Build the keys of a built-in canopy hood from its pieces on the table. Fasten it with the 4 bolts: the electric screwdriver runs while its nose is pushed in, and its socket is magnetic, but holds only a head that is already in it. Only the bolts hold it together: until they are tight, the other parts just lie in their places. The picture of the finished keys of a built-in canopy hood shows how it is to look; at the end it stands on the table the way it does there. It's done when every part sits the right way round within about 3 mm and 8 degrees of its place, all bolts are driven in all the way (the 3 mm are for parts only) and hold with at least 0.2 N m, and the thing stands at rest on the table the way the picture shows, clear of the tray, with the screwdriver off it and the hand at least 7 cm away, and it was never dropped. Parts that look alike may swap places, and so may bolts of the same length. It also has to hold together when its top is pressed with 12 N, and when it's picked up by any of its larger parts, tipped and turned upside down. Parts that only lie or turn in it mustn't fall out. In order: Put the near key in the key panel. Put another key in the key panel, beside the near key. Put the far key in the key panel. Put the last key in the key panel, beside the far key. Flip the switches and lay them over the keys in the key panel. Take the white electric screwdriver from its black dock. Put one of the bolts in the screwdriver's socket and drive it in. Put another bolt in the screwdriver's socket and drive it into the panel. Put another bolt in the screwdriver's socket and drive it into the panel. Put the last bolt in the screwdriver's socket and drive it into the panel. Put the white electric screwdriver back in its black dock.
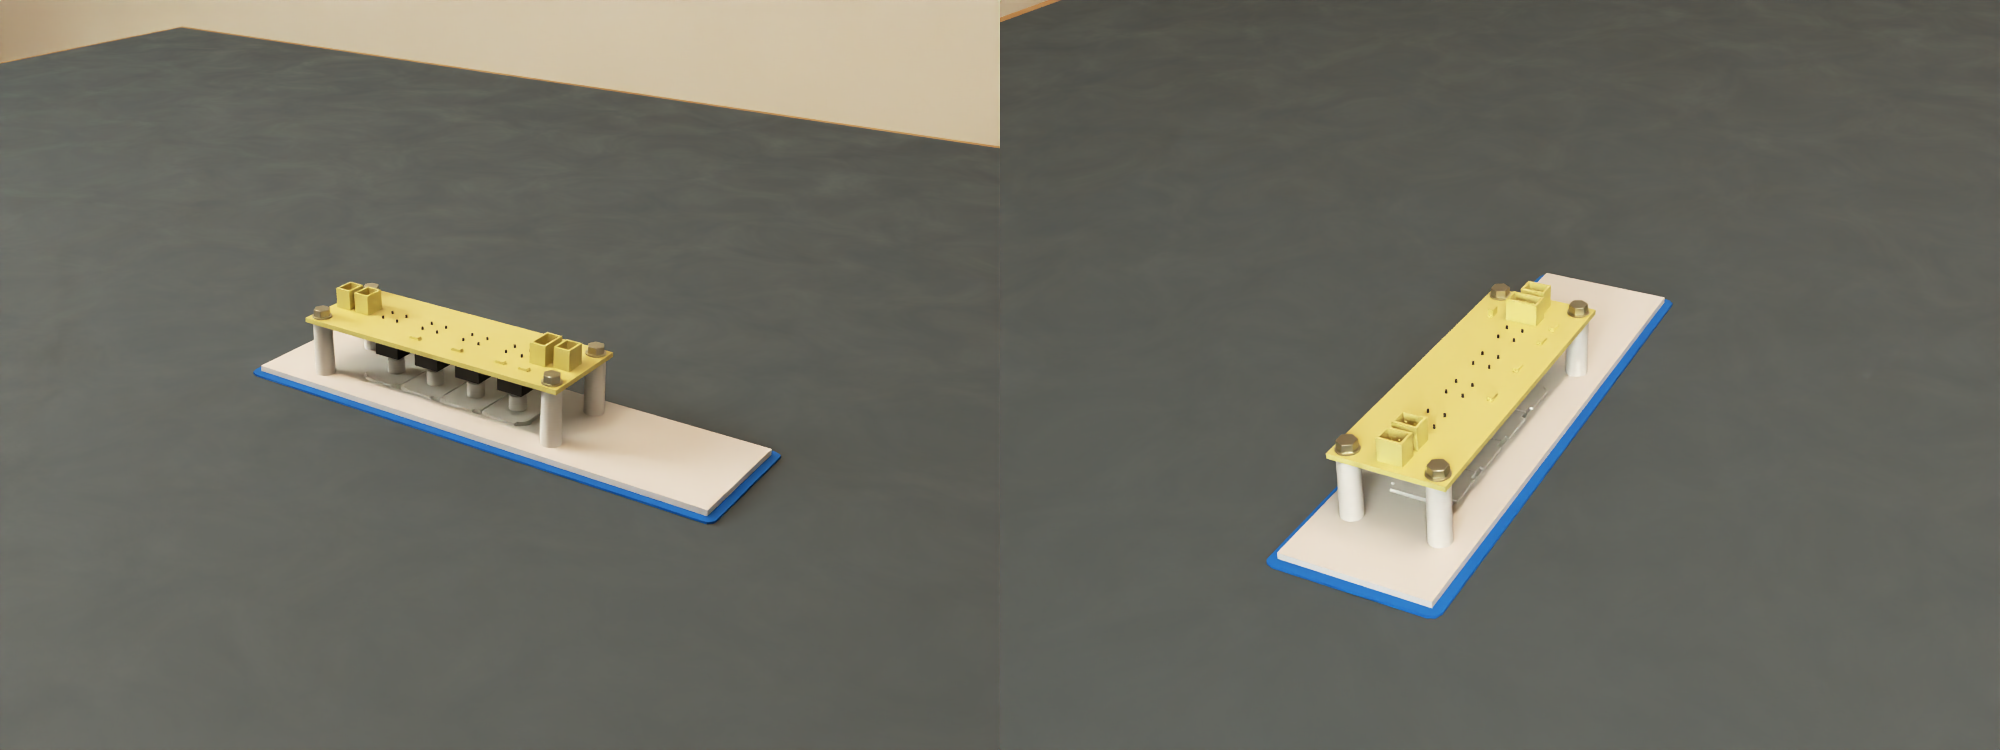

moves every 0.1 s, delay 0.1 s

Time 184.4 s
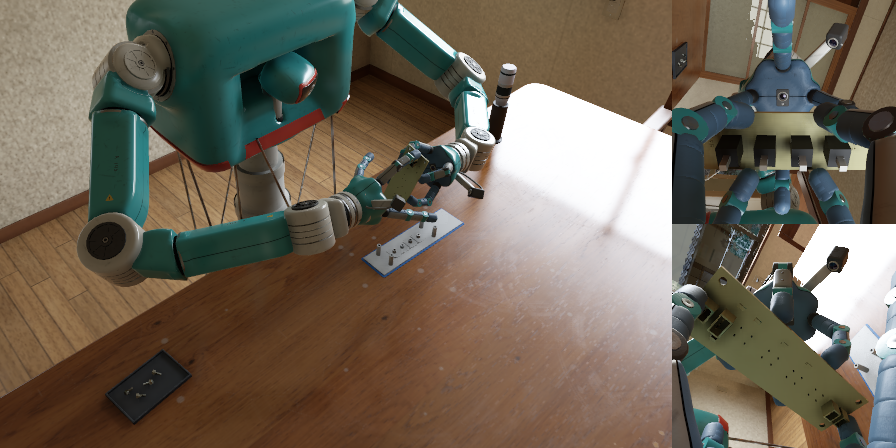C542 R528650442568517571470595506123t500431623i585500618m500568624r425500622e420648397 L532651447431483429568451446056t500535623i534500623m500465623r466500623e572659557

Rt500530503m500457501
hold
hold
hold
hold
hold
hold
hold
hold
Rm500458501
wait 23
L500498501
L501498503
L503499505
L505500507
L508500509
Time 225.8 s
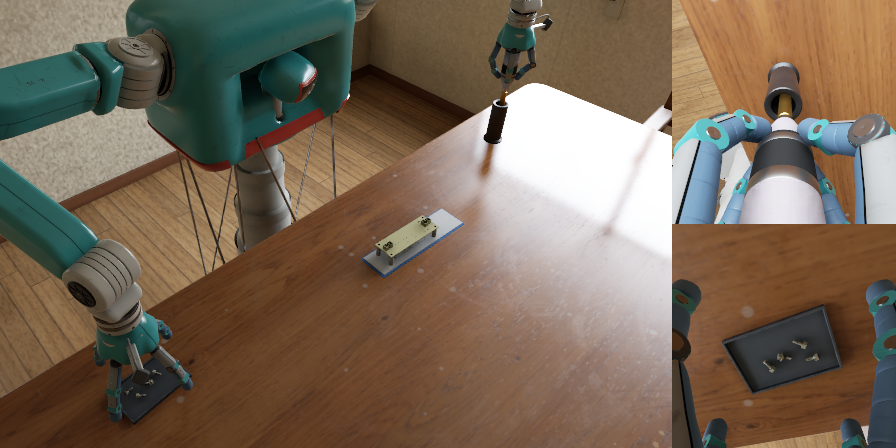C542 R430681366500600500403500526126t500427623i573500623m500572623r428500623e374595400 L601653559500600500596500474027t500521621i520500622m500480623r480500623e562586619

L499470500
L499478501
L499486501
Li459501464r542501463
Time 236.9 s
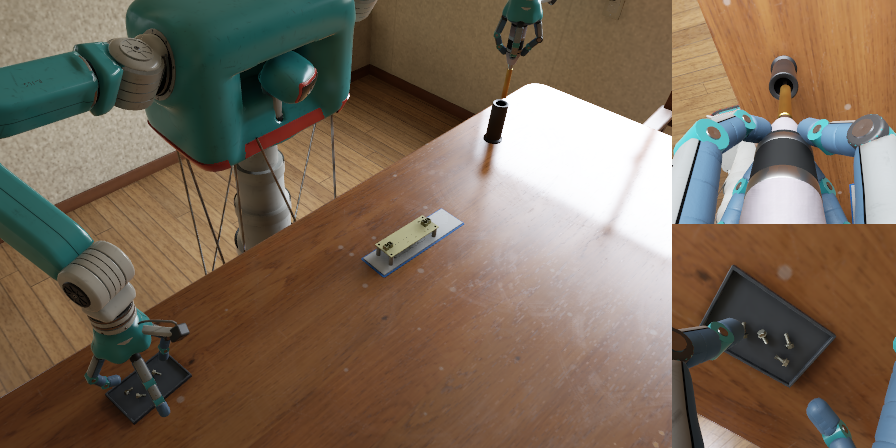C542 R426684369500600500428500431057t500459621i596500609m500530612r405500610e372596402 L601642559500600500596500474027t500521621i520500622m500480623r480500623e561585619

R496502503500471500500t500511492m500487499r498500498 Li458504460r542504460
R495502503500470500500t500509495m500488500 Li458504460r542504460
R495503503500470500500t500506498m500495500 Li458504460r542504460
R496502503500470500500t500505499m500495499 Li458504460r542504460
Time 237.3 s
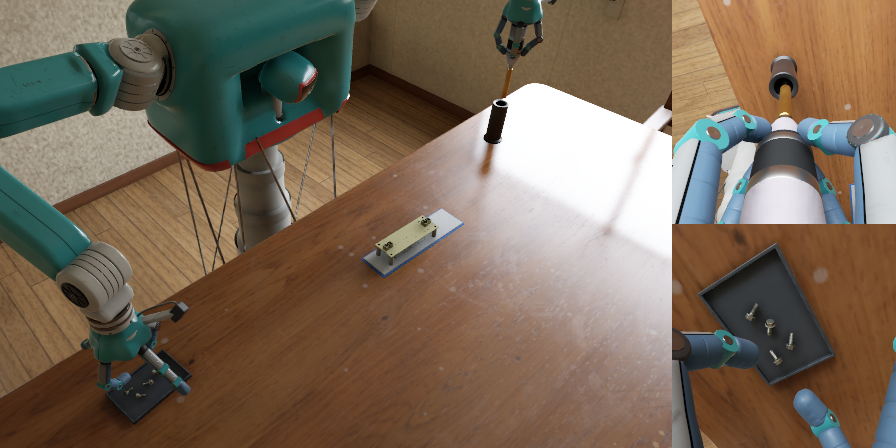C542 R424686370500600500465500406031t500472612i596500609m500517612r406500610e371596402 L601642559500600500596500474027t500521621i520500622m500480623r480500623e561585619

R497502503500470500500t500505500 Li458504460r542504460
R498503503500470500500t500508500m500497500e502498499 Li458504460r542504460
R498504502500470500500t500506500m500499499 Li458504460m500539467r542504460
R499504501500470500500t500507496i499500501m500490493r499500499 Li458504460r542504460
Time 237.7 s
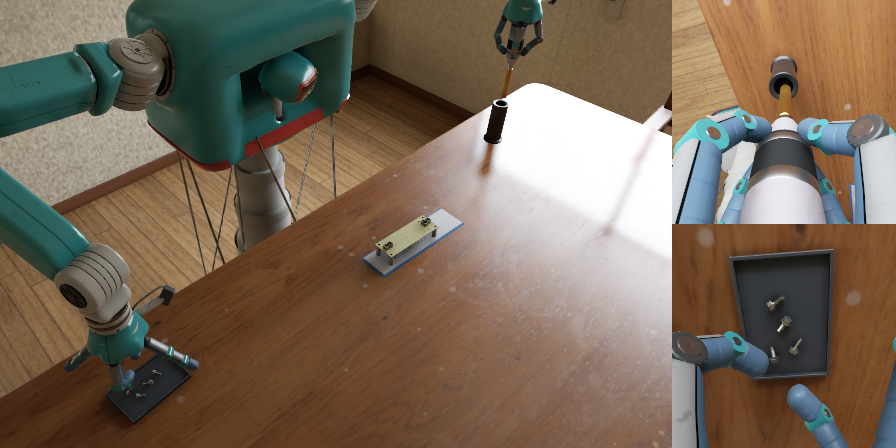C542 R423688371500600500509500400020t500479611i596500609m500512611r406500610e370596403 L601642559500600500597500474027t500521621i520500622m500480623r480500623e561585619

R499505500500471500500t500512491i497500503m500480484r501500501 Li458504460r542504460
R500505500500471500500t500517486i494500505m500475475r504500503 Li458504460r542505460
R500507500500475500500t500513490i493500505m500483484r506500504 Li458505460r542505460
R500508500500480500500t500495506i497500502m500512509r503500502 Li458505460r542505460
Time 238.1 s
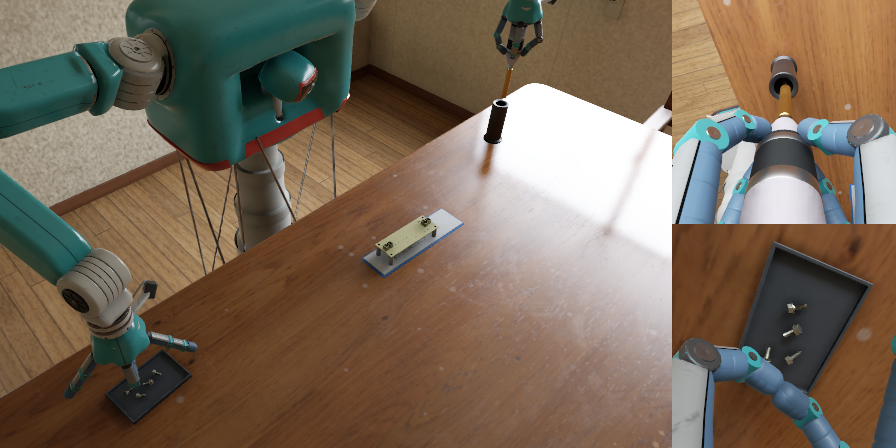C542 R423691371500600500551500414000t500490605i594500611m500500602r408500612e371597402 L601642559500600500596500474027t500521621i520500622m500480623r480500623e561585619

R499509500500486500500t500498506i505500495r494500495 Li458505460r542505460
R499508501500491500500 Li458505460r542505460
R499506501t500500502 Li458505460r542505460
R499503500i502500498 Li458505460r542505460
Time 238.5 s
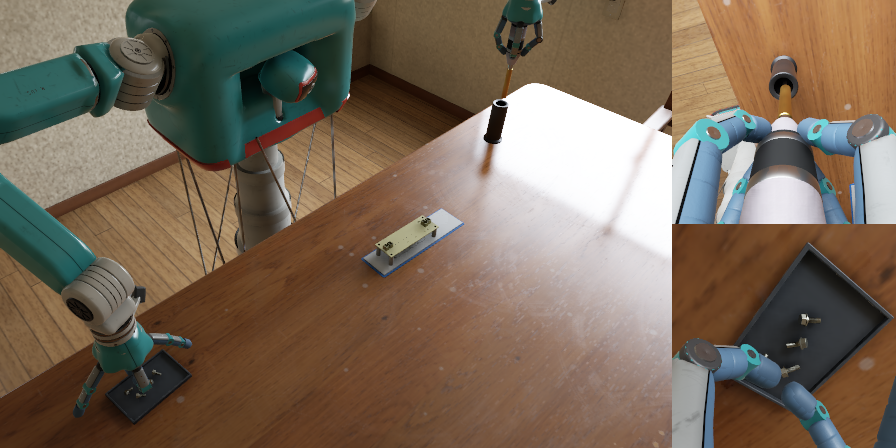C542 R423695371500600500569500427008t500488610i593500610m500509610r406500611e372598401 L601642559500600500596500474027t500521621i520500622m500480623r480500623e561585619

R500501500500500500500 Li458505460r542505460
Ri500500501 Li458505460r542505460
Ri501500500 Li458505460r542505460
Li458505460r542505460
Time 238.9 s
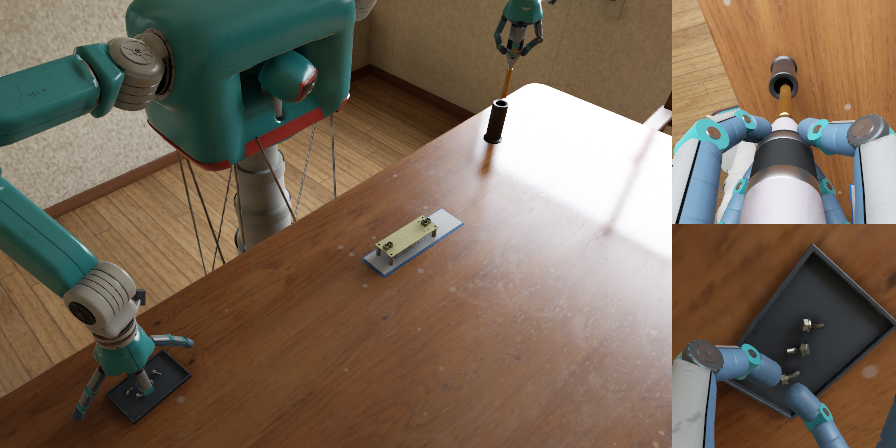C542 R423696371500600500570500428010t500488611i596500608m500512611r404500609e373599400 L601642559500600500596500474027t500521621i520500622m500480623r480500623e561585619

Li458505460r542505460
Li458505460r542505460
Li458505460r542505460
Li458505460r542505460
Li458505460r542505460
Li458505460r542505460
Li458505460r542505460
Li458505460m500538468r542505460
Li458505460r542505460
Li458505460r542505460
Li458505460r542505460
Li458505460r542505460
Li458505460r542505460
Li458505460r542505460
R500500501 Li458505460r542505460
R501502502 Li458505460r542505460
R501503502500501500500 Lt500476486i458505460r542505460
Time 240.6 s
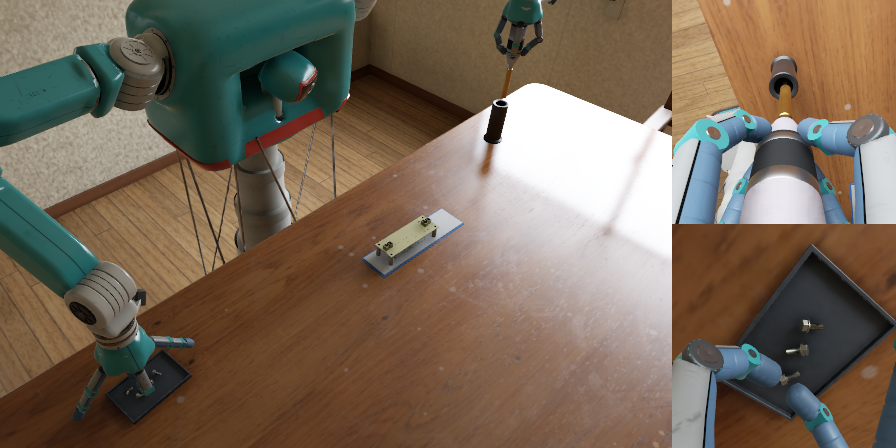C542 R423697371500600500569500428010t500488611i596500608m500512611r404500609e373599400 L601642559500600500596500474027t500521621i520500622m500480623r480500623e561585619

R501503503 Li458505460r542505460
R501503503500501500500 Li458505460r542505460
R501503503 Li458505460r542505460
R501503502 Li458505460r542505460
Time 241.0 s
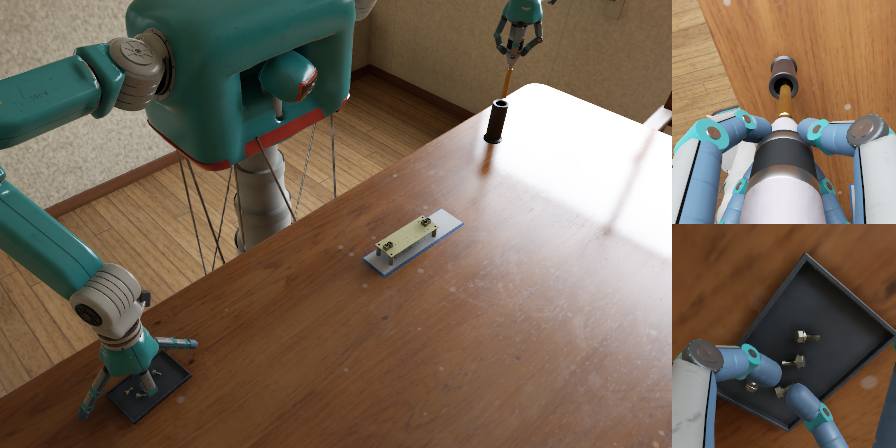C542 R424699372500600500568500427010t500488611i596500608m500512611r404500609e374600400 L601642559500600500596500474027t500521621i520500622m500480623r480500623e561585619

R502503502500501500500 Li458505460r542505460
R502503502 Li458505460r542505460
R502503503 Li458505459r542505459
R501503502 Li458505459r542505459
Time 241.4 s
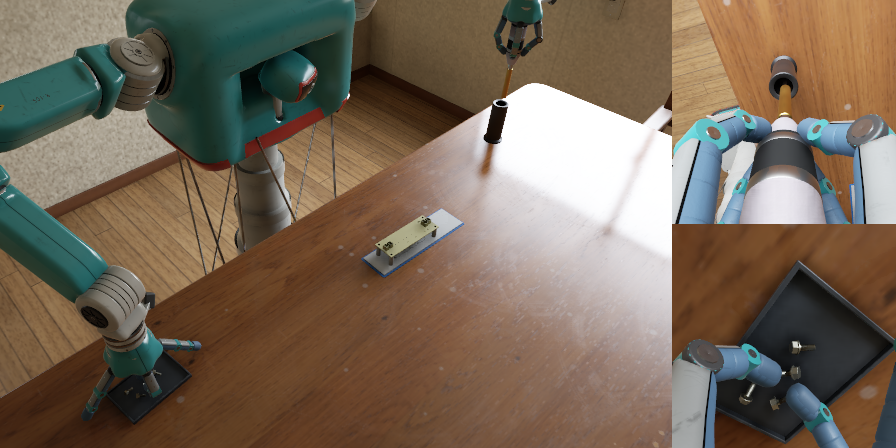C542 R425701373500600500568500426010t500488611i596500608m500512611r404500609e375601399 L601642559500600500596500474027t500521621i520500622m500480623r480500623e561585619

R500502501 Li458505459r542505459
Li458505460r542505460
R499500500 Li458505460r542505460
Li458505460r542505460
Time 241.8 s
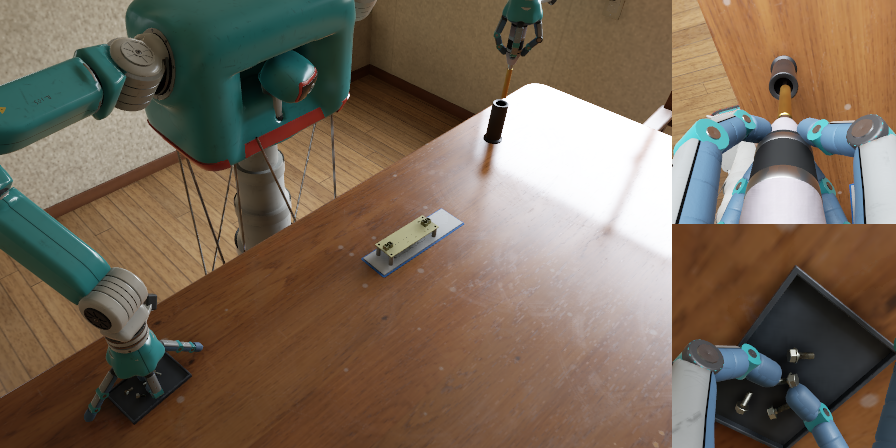C542 R425702374500600500568500426010t500488611i596500608m500512611r404500609e375602398 L601642559500600500596500474027t500521621i520500622m500480623r480500623e561585619

R499500500 Li458505460r542505460
R500500501 Li458505460r542505460
R500499500 Li458505460r542505460
Li458505460r542505460
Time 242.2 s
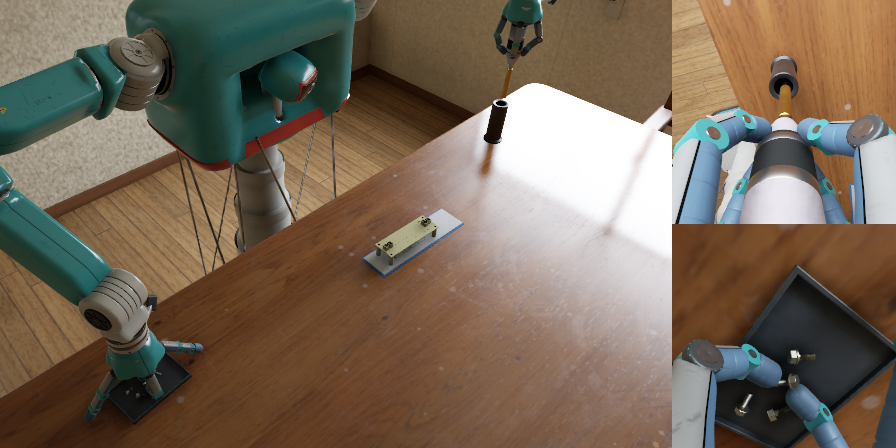C542 R425702374500600500568500426010t500488611i596500608m500511611r404500609e375602398 L601642559500600500596500474027t500521621i520500622m500480623r480500623e561585619

Rt500500501 Li458505460r542505460
Li458505460r542506460
Rm500501501 Li458505460r542506460
Li458505460m500538469r542506460
Li458505460r542506460
R500499501 Li458506459r542506459
R500500501500501499500t500500501m500500501 Li458506459r542506459
Rt500505500m500495500 Li458506459r542506459
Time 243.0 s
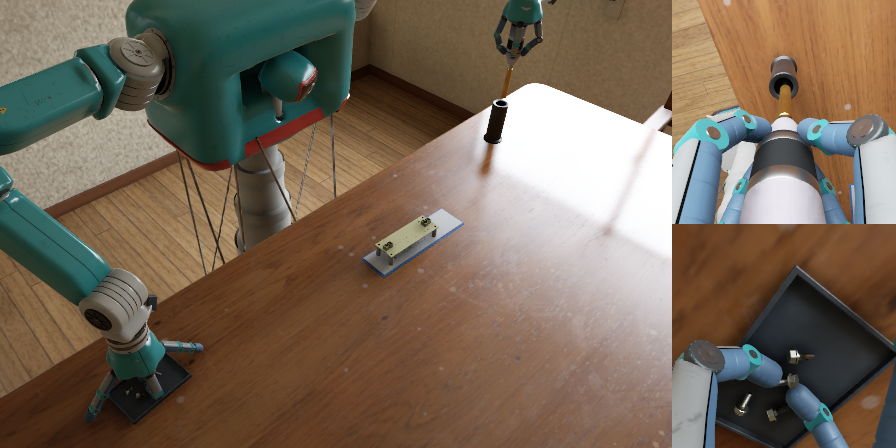C542 R425702374500600500568500426009t500489611i596500608m500512611r404500609e375602398 L601642559500600500596500474027t500521621i520500622m500480623r480500623e561585619

R499500501 Li458506460r542506460
Rt500505500m500495500 Lt500476485i458506459r542506460
Rt500505500m500495500 Li458506459r542506460
Rt500500499m500499500 Li458506459r542506460
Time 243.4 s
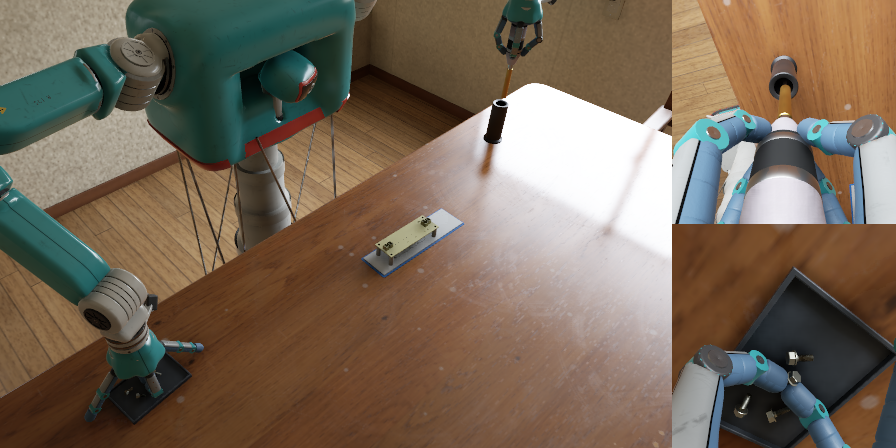C542 R425702374501600500567500426000t500494611i596500608m500507611r404500609e375602398 L601642559500600500596500474027t500521621i520500622m500480623r480500623e561585619

Rt500501498i498500502m500496497r503500502 Li458506459r542506460
Rt500502497i495500504m500495495r505500504 Li458506459r542506459
Rt500504498i493500505m500495497r505500504 Li458506459m500537469r542506459
Rt500503499i494500505r505500504 Li458506459r542506459
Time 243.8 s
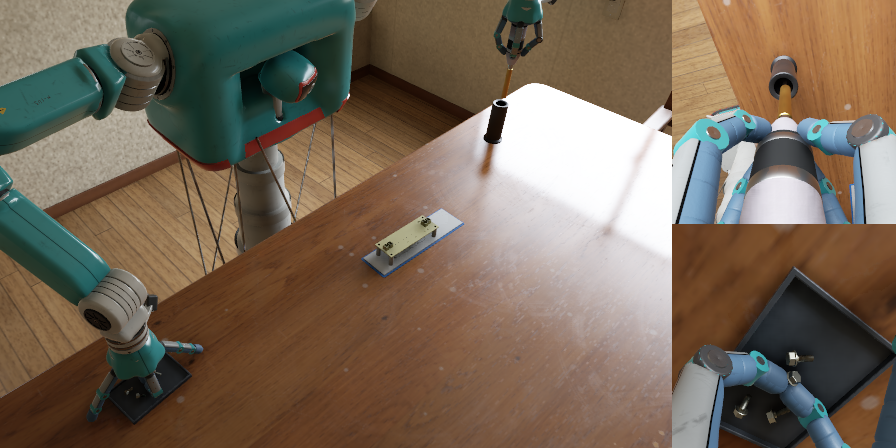C542 R425703374501600500567500426000t500494610i593500611m500506610r407500611e375602398 L601642559500600500596500474027t500521621i520500622m500480623r480500623e561585619

Ri495500504r505500504 Li458506459r542506460
R500498500i494500504r506500504 Li458506459r542506459
R500497500i496500503 Li458506459r542506459
R499495500t500503498i497500502r506500504 Li458506459r542506459
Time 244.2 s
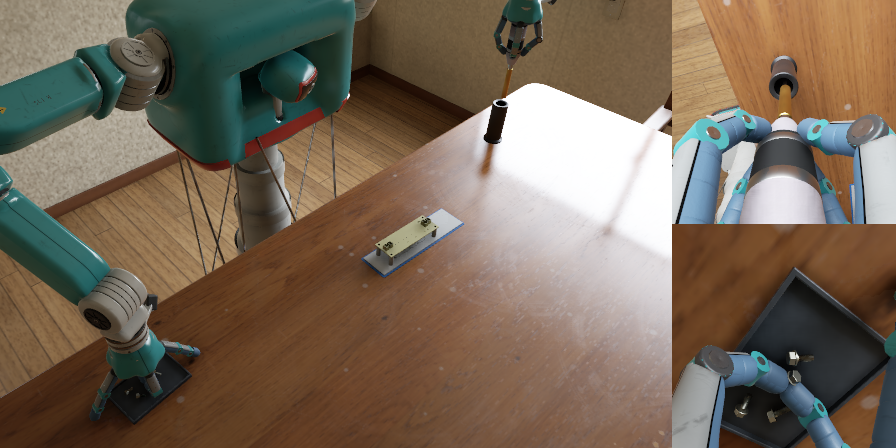C542 R425702374500600500567500426000t500494611i588500616m500506611r412500615e375602398 L601642559500600500596500474027t500521621i520500622m500480623r480500623e561585619

R499493500i496500502r506500504 Li458506459r542506459
R500490500i498500501r506500503 Li458506459r542506459
R500488500i498500501r504500502 Li458506459r542506459
R500489500i496500502r503500502 Li458506459r542506459
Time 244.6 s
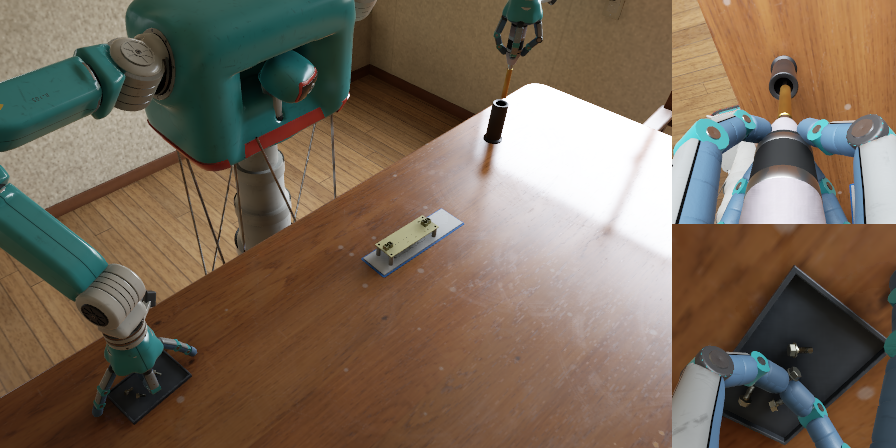C542 R425700374500600500567500426000t500494611i584500618m500506611r419500619e374601399 L601642559500600500596500474027t500521621i520500622m500480623r480500622e561585619

Rr502500501 Li458506459r542506459
Li458506459r542506459
Ri498500501 Li458506459r542506460
Rm500495496 Li458506459r542506460
Li458506459r542506460
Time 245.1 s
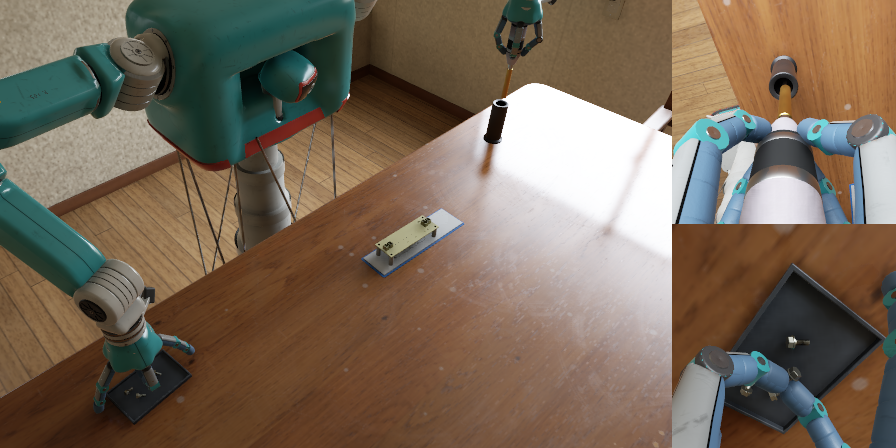C542 R425698374501600500567500426000t500494611i580500620m500506611r421500620e374600400 L601642559500600500596500474027t500521621i520500622m500480623r480500623e561585619

Li458506459r542506460
Li458506459r542506460
Li458506459m500537470r542506460
Li458506459r542506460
Li458506459r542506460
Li458506459r542506460
Lt500475485i458506459r542506460
Li458506459r542506460
Li458506459r542506460
R500497500 L499498500i458506459r542506460
R500492500 L497498496499501500500i458506459r542506460
R501486501500502500500 L494497491499502501500i458506459r542506460
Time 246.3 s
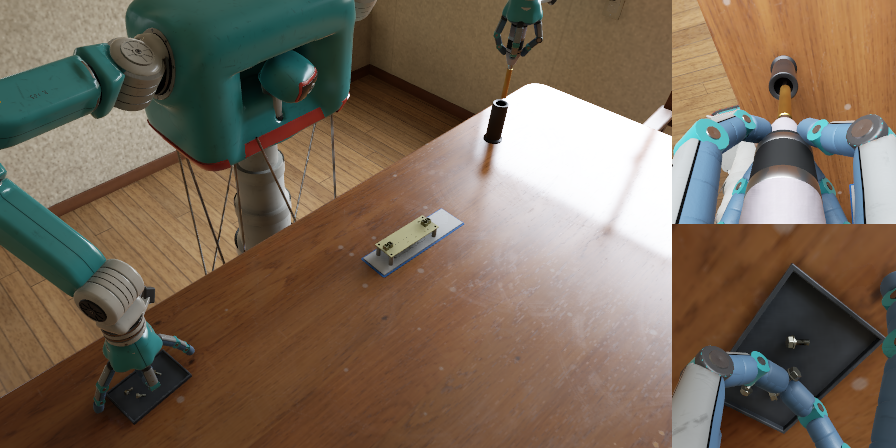C542 R425697374500600500567500426000t500494611i580500620m500506611r421500620e374600400 L601642559500600500596500474027t500521621i520500622m500480623r480500623e561585619

R503481502501507499500 L489497485498504502500i458506459r542506460
R505478503502515499500 L485497479497506503500i458506459r542506460
R509478505503524498500 L482497473496507504500i458506459r542506460
R512481506505532497500 L480497470495508504500i458506459r542506460
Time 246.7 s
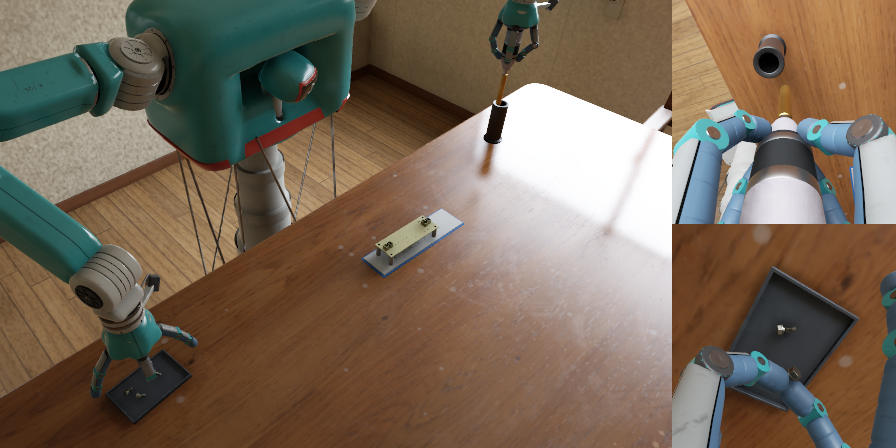C542 R427690375502600502555501416000t500494611i580500620m500506611r421500620e372597401 L596642551496600497594502467027t500521621i520500622m500480623r480500623e563586617

R515487507507540497500 L479497468495508504500i458506459r542506460
R516491508509545498500 L479497468495508504500i458506459r542507460
R517493508510546499500 L479497468494508504500i458506459r542507460
R517493508510546499500 L479497469494508504500i458506459r542507460
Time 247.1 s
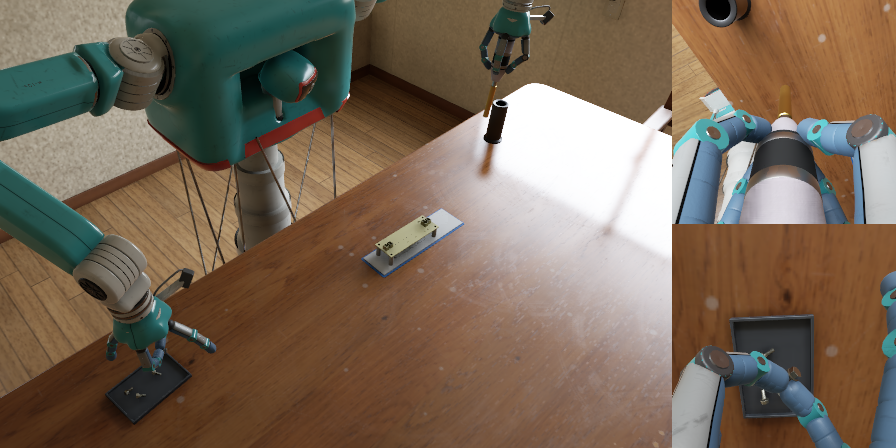C542 R434685378509599510498510401000t500494611i580500620m500506611r421500620e372596401 L588642537490599490589505456027t500521621i520500622m500480623r480500623e570591612

R516493509511546500500 L479497469494508503500i458506459r542507460
R516493509512545501500e506498497 L479497468494508503500i458506459r542507460
R517493508513545503500 L479497468494508503500i458506459r542507459
R517493508514545504500 L479497469494508503500i458506459r542507459
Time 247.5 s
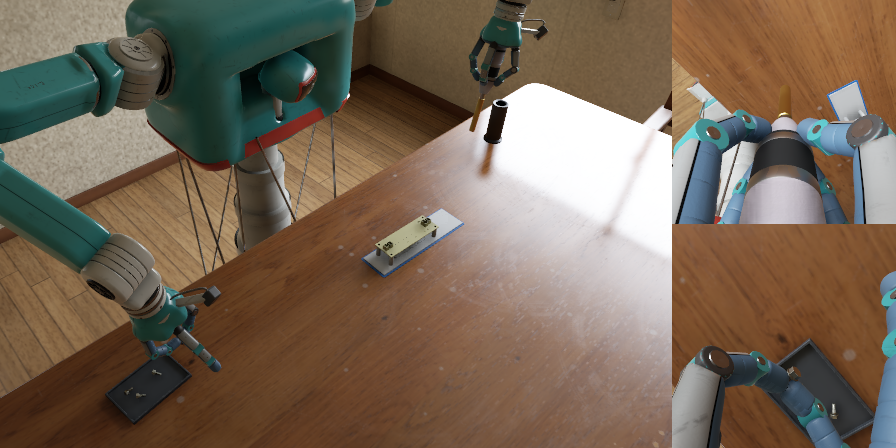C542 R441682382517597518436525427000t500494611i580500620m500506611r421500620e374597400 L579642522483597483583505445027t500521621i520500622m500480623r480500622e576597604

R516494508515545504500 L479497469494508503500i458506459r542507459e511509477
R516493508515545505500e505500497 L479497469493508503500i458506459r542507460
R516492509517544506500 L480497470493508503500i458506459r542507460e510511476
R517492509518543506500 L480497470493508502500i458506459r542507460
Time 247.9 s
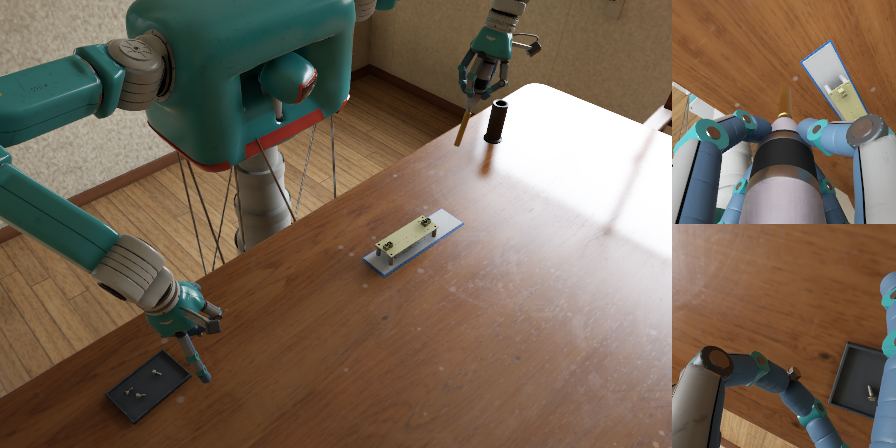C542 R449680386524593526405528489000t500494611i580500620m500506611r421500620e377597399 L570641508477594476576502435027t500521621i520500622m500480623r480500622e582601594

R517494509519543508500 L479499470494507502500i458506459r542507460
R516493508519542509500 L479496468493507502500i458506459r542507459
R516493508520541510500 L479496469493508502500i458506459r542507459
R516493509521541510500 L479497470493508502500i458506459r542507459
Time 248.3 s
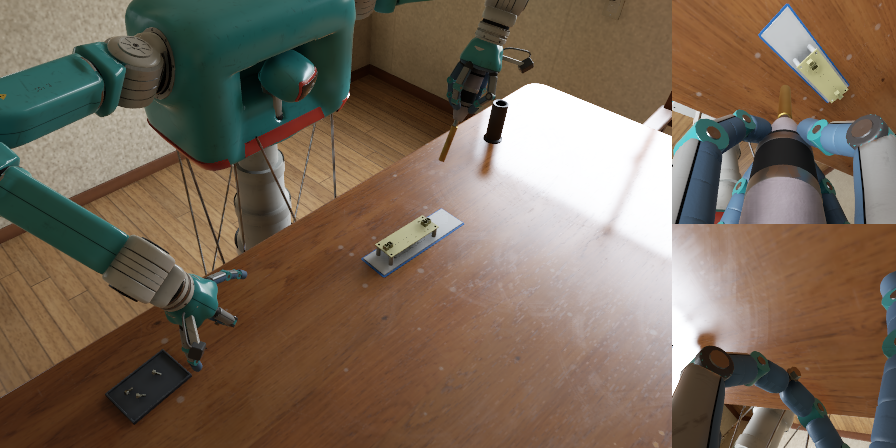C542 R456678389532589534416510553000t500494611i580500620m500506611r421500620e379597397 L561641494471591470568498426027t500521621i520500622m500480623r480500622e586607582

R516493508522541511500 L478497469492507502500i458506459r542507459
R516493508523540512500e510498496 L478498469492507502500i458506459r542507459
R517493508524538513500 L479498469492507502500i458506459r542507459
R517492509524538514500 L479498469492507501500i458506459r542507459
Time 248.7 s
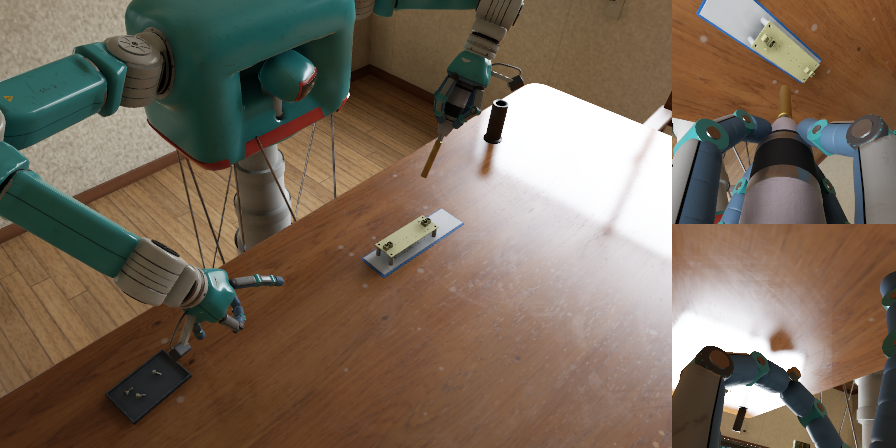C542 R464675393539582541462474589000t500494611i580500620m500506611r421500620e383597396 L552641481465587464559491420027t500521621i520500622m500480623r480500622e587612570

R517493509525537514500 L479497469492507501500i458506459r542507459
R516492509526536515500 L479497470492507501500i458506459r542507459
R516493509527536516500 L479497469492506501500i458506460r542507460
R517493509527535517500 L479498469492506501500i458506460r542507460
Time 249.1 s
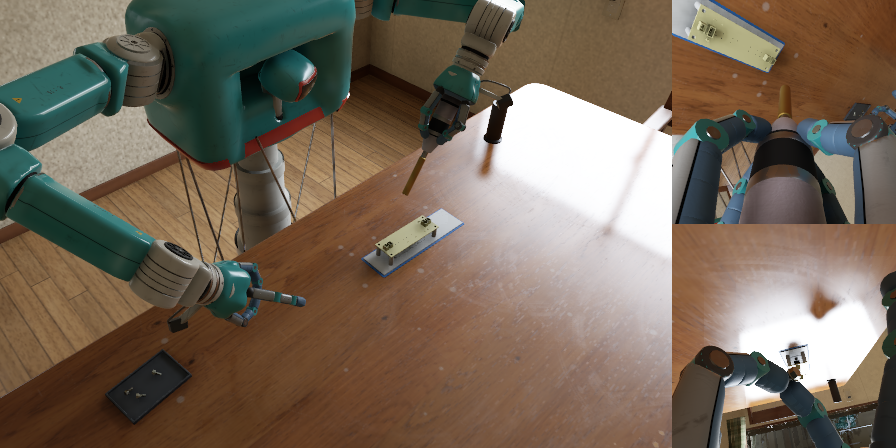C542 R471673397545575548520439577000t500494611i580500620m500506611r421500620e387597394 L544641466459581459551483416027t500521621i520500622m500480623r480500622e587616557

R516493509528534517500 L479498469492507501500i458506460r542507460
R516492509529533518500e513496497 L479497470492506501500i458506460r542507460
R516492508530532519500 L480497472492505500500i458506460r542507460
R517493509530530519500 L481497474493504500500i458506460r542507460
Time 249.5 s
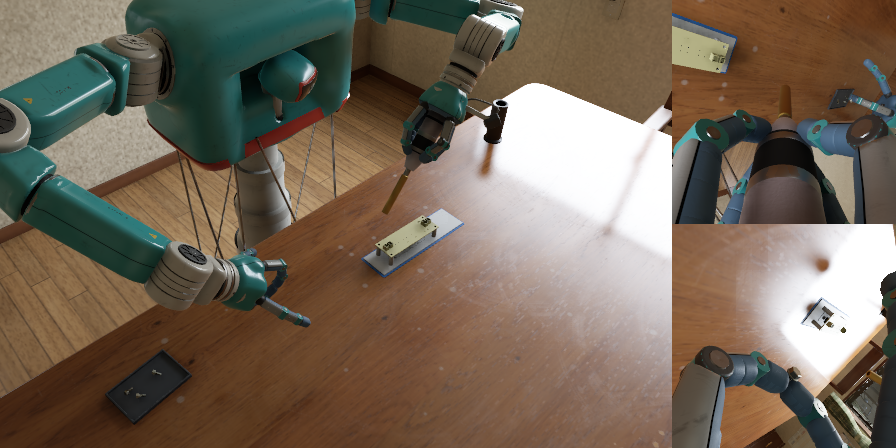C542 R479670401551567553566429526000t500494611i580500620m500506611r421500620e392597393 L535641452454576454543473414027t500521621i520500622m500480623r480500622e584620544

R516493509531529519500 L483496478495503500500i458506460r542507460
R517493509531528520500 L484495483497502500500i458506460r542507460
R519492510531527521500 L486494486i458506460r542507460
R521491512530525520500 L488494489i458506460r542507460
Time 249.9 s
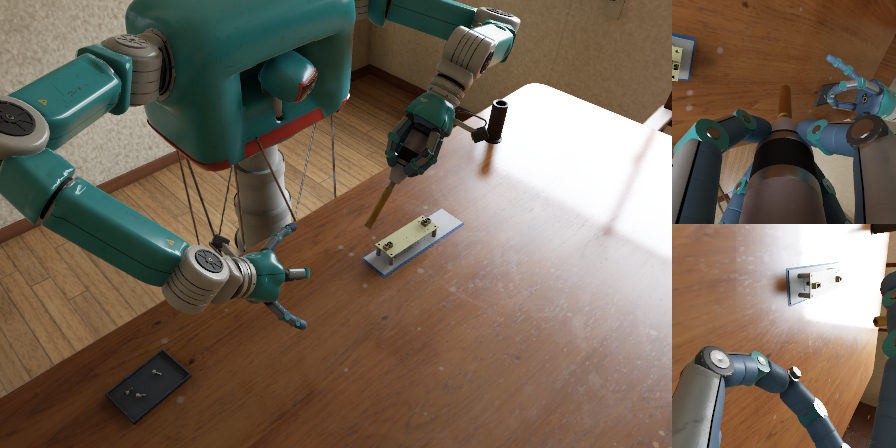C542 R487668405556558559582455465000t500494611i580500620m500506611r421500620e398596391 L528641443452573451539468414027t500521621i520500622m500480623r480500622e580621535

R525491514527521518500 L489495491i458506460r542507460
R528491515522517514500 L490495492i458506460r542507460
R529494516514511510500 L492496493i458506460r542507460
R527496516508506505500 L494497494i458506460r542507460
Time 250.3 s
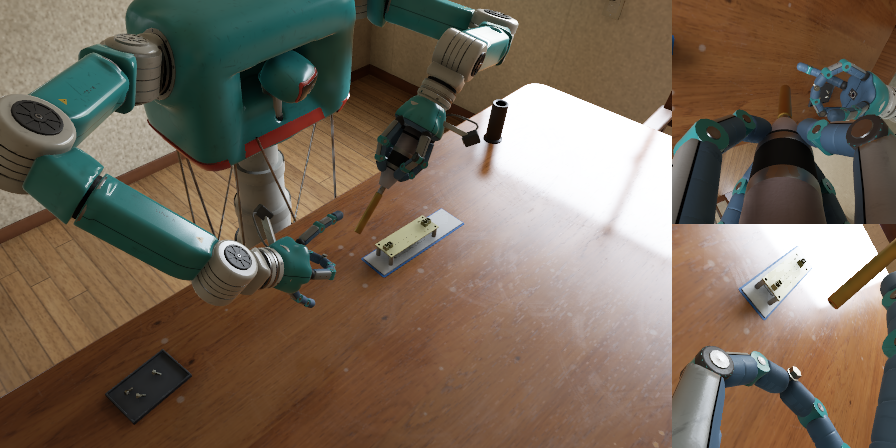C542 R498665411560551562574494433000t500494611i580500620m500506611r421500620e406596390 L524639438452573451539468414027t500521621i520500622m500480623r480500622e577620529

R521499514504503502500 L495497496i458506460r542507460
R513501511 L496497498i458506460r542507460
R507501507 L496497499i458506460r542507460
R502501505 Li458506460r542507460
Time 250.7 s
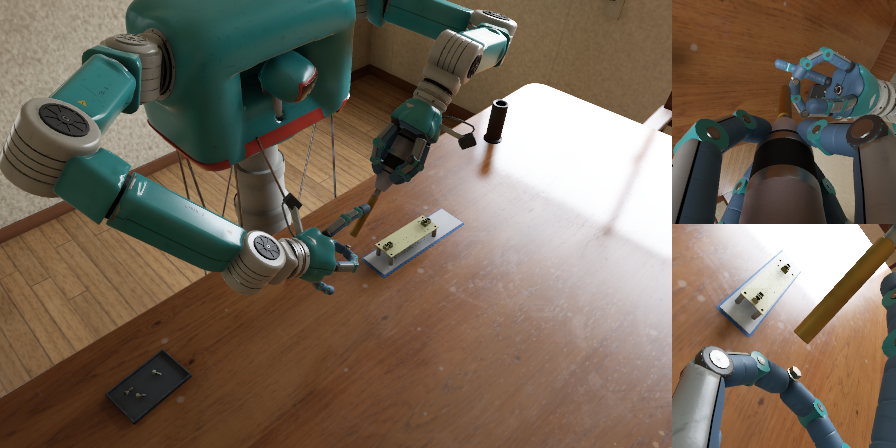C542 R506665416561550562571501430000t500494611i580500620m500506611r421500620e414596390 L522639436452573451539468414027t500521621i520500622m500480623r480500622e576620527

R500500502 Li458506460r542507460
Li458506460r542507460
Li458506460r542507460
Li458506460r542507460
Li458506460r542507460
Li458506460r542507460
Li458506460r542507460
Li458506460r542507460
Li458506460r542507460
Li458506460r542507460
Li458506459r542507460
Li458506459r542507460
Li458506459r542507460
Li458506459m500537469r542507460
Li458506459r542507460
Li458506459r542507460
Li458506459r542507460
Li458506459r542507460
Li458506459r542507460
R499498502 L499498500i458506459r542507460
R499497504 L500499500i458506459r542507460
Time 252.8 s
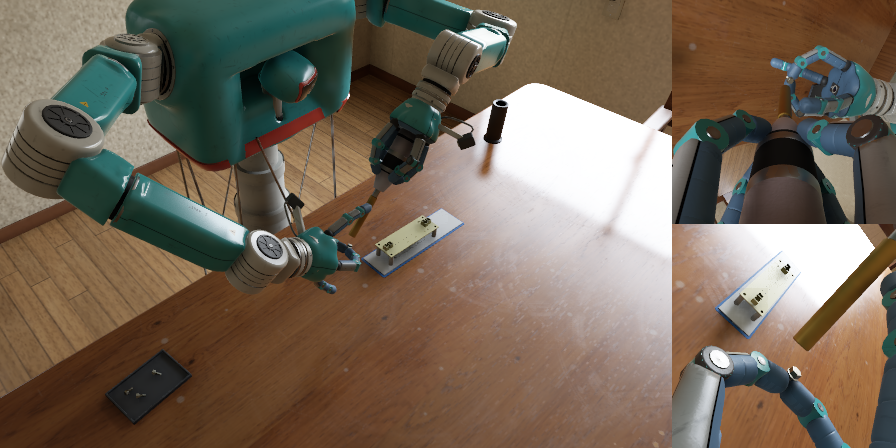C542 R507665417561550562571500430000t500494611i580500620m500506611r421500620e415597390 L522639436452573451539468414027t500521621i520500622m500480622r480500622e576620526

R500497505 Li458506459r542507460
R500496507 Li458506459r542507460
R499496507 Li458506459r542507460
R499496505 L499498501i458506459r542507460
